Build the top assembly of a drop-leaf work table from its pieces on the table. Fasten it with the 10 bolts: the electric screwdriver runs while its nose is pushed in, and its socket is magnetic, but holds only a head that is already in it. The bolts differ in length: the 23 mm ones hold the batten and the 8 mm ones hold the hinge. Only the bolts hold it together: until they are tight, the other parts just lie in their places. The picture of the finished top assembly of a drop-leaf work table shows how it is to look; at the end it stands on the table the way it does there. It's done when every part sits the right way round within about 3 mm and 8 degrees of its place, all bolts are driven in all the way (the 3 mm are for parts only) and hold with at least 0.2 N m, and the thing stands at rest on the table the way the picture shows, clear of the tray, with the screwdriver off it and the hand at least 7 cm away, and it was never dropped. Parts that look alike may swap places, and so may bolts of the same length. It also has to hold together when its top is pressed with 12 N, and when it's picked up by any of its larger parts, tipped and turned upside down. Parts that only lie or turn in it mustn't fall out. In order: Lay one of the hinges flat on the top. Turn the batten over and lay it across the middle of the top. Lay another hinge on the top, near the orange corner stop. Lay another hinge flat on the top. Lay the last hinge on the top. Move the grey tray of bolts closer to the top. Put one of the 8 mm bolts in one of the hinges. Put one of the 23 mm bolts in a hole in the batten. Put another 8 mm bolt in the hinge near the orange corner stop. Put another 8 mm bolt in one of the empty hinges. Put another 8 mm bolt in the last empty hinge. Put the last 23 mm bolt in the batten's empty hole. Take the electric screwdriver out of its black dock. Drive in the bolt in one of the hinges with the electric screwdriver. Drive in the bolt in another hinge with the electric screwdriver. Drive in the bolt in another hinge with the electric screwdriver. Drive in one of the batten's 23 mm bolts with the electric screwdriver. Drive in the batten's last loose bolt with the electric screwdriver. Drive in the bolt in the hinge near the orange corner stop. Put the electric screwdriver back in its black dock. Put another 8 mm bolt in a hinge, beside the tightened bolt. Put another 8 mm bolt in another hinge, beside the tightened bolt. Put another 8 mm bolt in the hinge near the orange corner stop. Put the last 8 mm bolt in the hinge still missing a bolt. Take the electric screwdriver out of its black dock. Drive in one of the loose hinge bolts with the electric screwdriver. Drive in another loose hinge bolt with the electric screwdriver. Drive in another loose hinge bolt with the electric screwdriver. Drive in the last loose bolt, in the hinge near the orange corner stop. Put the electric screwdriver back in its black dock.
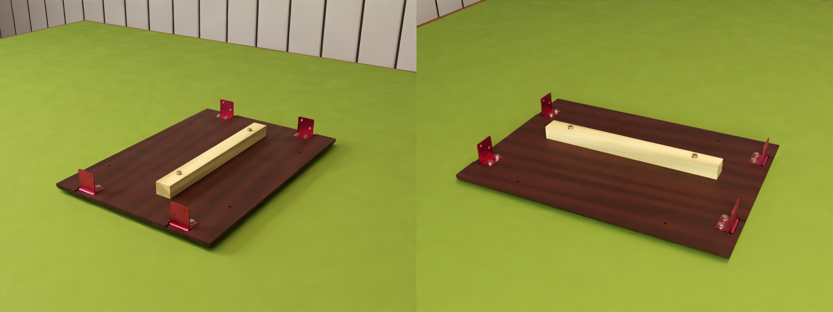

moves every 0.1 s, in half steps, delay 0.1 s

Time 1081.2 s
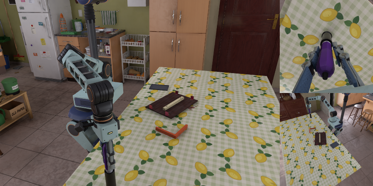C526 R469647402500600499448501585043e424570479

hold
hold
R500496500
R500486500
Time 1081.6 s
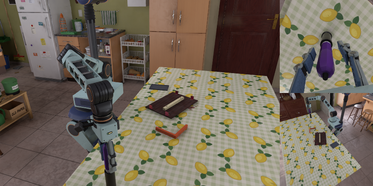C526 R468647402500600499448501585064e424570479

R501470499
R501448499
R501430499
R500418500
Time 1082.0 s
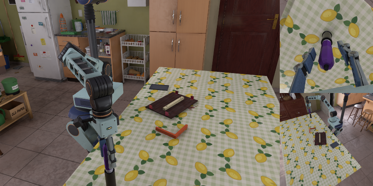C526 R468641402500600499448501585064e425568480

R501420501
R500422500
R500434500
R501448501
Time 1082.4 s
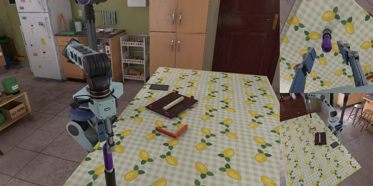C526 R468623402500600499448501585064e430565482

R501466501
R500484500
hold
hold
